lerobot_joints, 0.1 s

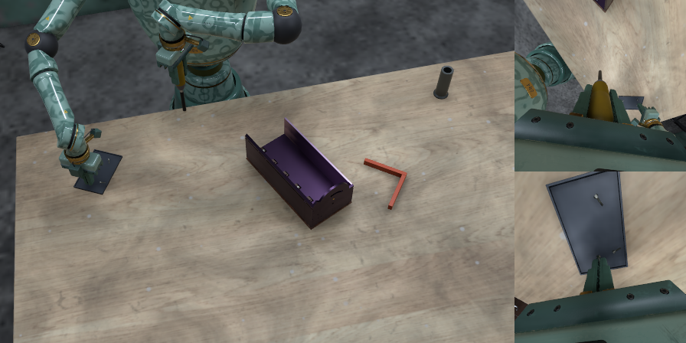R joints 64 36 -80 66 -135 84 -161, 534 -291 26, 0 0 -100, 22 98 0, 2. L joints 99 13 -87 111 131 -112 19, 359 -5 300, 0 -1 -100, 91 -43 1, 30. Torso joints 357. Base. Camera 1626 325 1621, -58 -6 -81, -6 100 -3
{"right_j1.pos": 63.8, "right_j2.pos": 36.4, "right_j3.pos": -80.0, "right_j4.pos": 65.9, "right_j5.pos": -134.5, "right_j6.pos": 84.3, "right_j7.pos": -160.9, "right_grip.pos": 2, "left_j1.pos": 99.3, "left_j2.pos": 13.4, "left_j3.pos": -87.4, "left_j4.pos": 110.8, "left_j5.pos": 130.7, "left_j6.pos": -112.1, "left_j7.pos": 18.9, "left_grip.pos": 28, "t1.pos": 357.4, "forward.pos": 0.0, "left.pos": 0.0, "turn_left.pos": 0.0}

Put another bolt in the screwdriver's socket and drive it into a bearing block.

{"right_j1.pos": 65.5, "right_j2.pos": 38.3, "right_j3.pos": -79.3, "right_j4.pos": 70.2, "right_j5.pos": -132.1, "right_j6.pos": 88.1, "right_j7.pos": -159.7, "right_grip.pos": 0, "left_j1.pos": 97.2, "left_j2.pos": 13.5, "left_j3.pos": -88.3, "left_j4.pos": 111.3, "left_j5.pos": 127.9, "left_j6.pos": -111.2, "left_j7.pos": 18.7, "left_grip.pos": 0, "t1.pos": 357.4, "forward.pos": 0.0, "left.pos": 0.0, "turn_left.pos": 0.0}
